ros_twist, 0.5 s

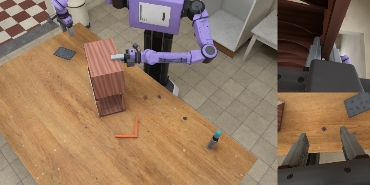R 333 -510 1086, 0 0 -100, -41 -91 0, 60. L 516 -143 1125, 34 -94 0, -7 -2 100, 15. Base. Camera 1397 248 2122, -57 -16 -81, -26 96 0

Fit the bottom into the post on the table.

right_twist: {linear: {x: 0.000, y: 0.000, z: 0.000}, angular: {x: 0.00, y: 0.00, z: 0.00}}
right_gripper: {position: 0.060}
left_twist: {linear: {x: 0.000, y: 0.002, z: -0.023}, angular: {x: 0.00, y: 0.00, z: 0.00}}
left_gripper: {position: 0.000}
cmd_vel: {linear: {x: 0.000, y: 0.000}, angular: {z: 0.000}}
